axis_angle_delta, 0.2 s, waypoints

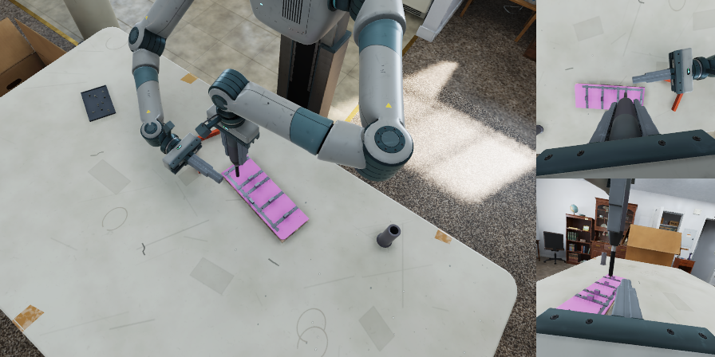R 559 98 105, -3 100 -8, 100 3 2, 0. L 516 140 223, 0 0 -100, -1 -100 0, 37. Base. Camera 890 501 1056, -39 -26 -88, -60 80 3

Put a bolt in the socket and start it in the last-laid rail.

right position: -4.7 2.6 -1.0; rotation: -0.89 -0.12 0.43 15.0
left position: -5.5 1.2 -2.7; rotation: -0.14 0.99 0.00 0.6; gripper: 0.0
base: 0.0 0.0 0.0
